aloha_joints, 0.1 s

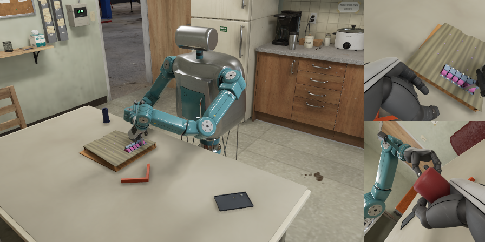R joints 19 35 -27 104 118 -53 10, 388 -53 166, -50 87 -2, 87 49 -5, 0, tips 35 65 102, 20 39 66, 5 39 65. L joints 65 13 -37 75 70 -99 34, 510 35 179, -66 -34 -68, -74 44 50, 14, tips 15 -26 124, 15 -68 125, 7 -44 74. Torso joints 268. Base. Camera 1226 1206 899, -58 -69 -43, -76 65 -3
[1.129, 0.218, -0.638, 1.312, 1.220, -1.722, 0.600, 0.15, 0.015, -0.026, 0.124, 0.015, -0.068, 0.125, 0.007, -0.044, 0.074, 0.324, 0.603, -0.473, 1.817, 2.056, -0.928, 0.181, 0.00, 0.035, 0.065, 0.102, 0.020, 0.039, 0.066, 0.005, 0.039, 0.065, 0.268, 0.000, 0.000, 0.000]

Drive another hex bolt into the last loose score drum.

[1.129, 0.218, -0.638, 1.310, 1.220, -1.722, 0.599, 0.15, 0.015, -0.027, 0.124, 0.015, -0.068, 0.125, 0.006, -0.044, 0.074, 0.320, 0.596, -0.472, 1.806, 2.066, -0.935, 0.174, 0.00, 0.034, 0.066, 0.102, 0.021, 0.048, 0.058, 0.005, 0.047, 0.058, 0.268, 0.000, 0.000, 0.000]
